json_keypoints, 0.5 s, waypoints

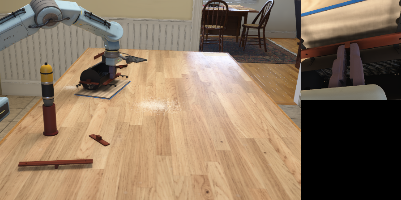R 603 359 54, 0 0 -100, -23 -97 0, 7. Base. Camera 822 -1148 488, -3 94 -34, 100 4 3
{"arm": {"points": [603.1, 358.9, 174.1, 605.7, 372.2, 54.1, 599.6, 346.3, 54.1]}, "base": [0.0, 0.0, 0.000]}

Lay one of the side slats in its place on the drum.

{"arm": {"points": [603.1, 358.8, 174.0, 607.0, 377.8, 54.1, 598.2, 340.6, 54.0]}}
